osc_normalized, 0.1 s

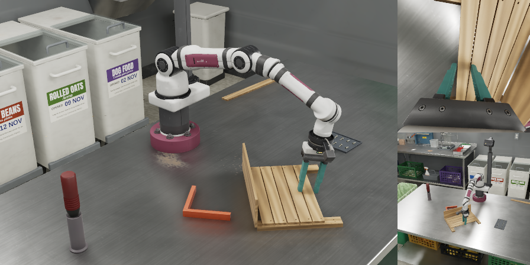R 533 2 29, -11 -11 -99, -70 -69 15, 35. Camera 1293 -1259 952, -61 65 -45, 74 67 -3

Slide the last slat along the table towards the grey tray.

[-0.017, 0.027, 0.049, 0.004, 0.015, -0.029, -0.51]
